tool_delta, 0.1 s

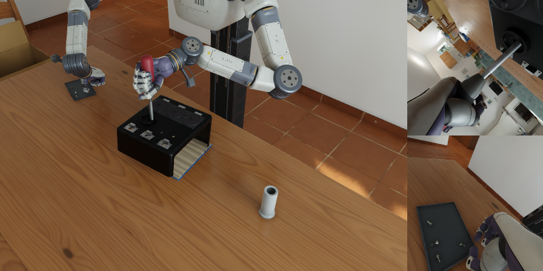R -472 826 1225, -16 99 6, 33 -1 94, 3, tips 18 34 107, 18 60 108, 6 44 74, -10 40 66, -21 39 60. L -180 574 827, -22 5 -97, 95 -21 -22, 0, tips 36 -59 105, 19 -34 73, 5 -34 73, -9 -28 71, -21 -27 70. Base. Camera 1611, 0 66 75, 100 0 0

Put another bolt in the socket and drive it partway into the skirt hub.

R500500500t500501501i500499500m500500499r500500499l500500499 L499502501500500500500t498489494i500490484m501492477r498487476l498487475 B500500500
